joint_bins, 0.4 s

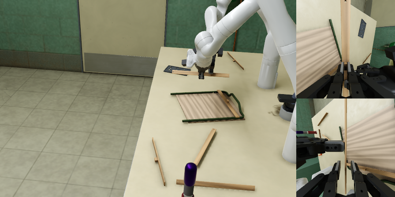R joints -21 30 -35 122 -52 36 34, 401 -79 181, 0 71 -71, -1 -71 -71, 26. L joints 21 32 -1 108 -68 45 31, 450 -44 186, -1 -71 -71, 0 -71 71, 7. Camera 543 1535 884, 9 -87 -48, -99 -12 3

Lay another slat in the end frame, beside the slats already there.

113 112 135 128 139 151 121 78 128 128 128 128 128 128 128 0
